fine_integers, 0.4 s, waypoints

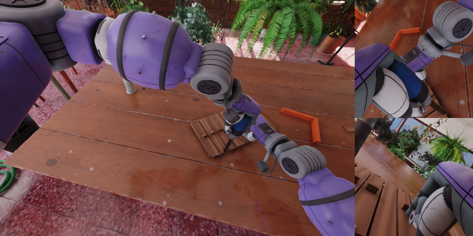R 550 -147 27, 48 27 -84, 73 42 54, 0, tips 21 44 81, 17 47 124, 7 44 75, -10 40 66. L 447 -94 144, -2 -2 -100, -49 87 0, 25, tips 14 -26 124, 21 -69 125, 4 -64 123, -12 -64 122. Base. Head 13 50. Camera 181 17 475, 63 14 -77, 22 -97 0
55015,-14689,2742,13890,23880,7047,0,2071,4426,8067,1733,4699,12426,658,4363,7450,-987,3994,6566,44731,-9421,14360,7961,-30119,140,2493,1429,-2648,12401,2094,-6890,12501,389,-6394,12333,-1202,-6361,12186,0,0,0,2252,8740

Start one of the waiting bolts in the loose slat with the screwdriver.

55040,-14697,2736,13895,23881,7049,0,2069,4438,8067,1728,4834,12491,658,4366,7372,-989,3994,6574,44706,-9348,13900,7985,-30138,109,1036,1902,-5556,11299,2029,-4852,11822,423,-5976,12214,-1203,-6356,12188,-1,-6,0,2226,8740
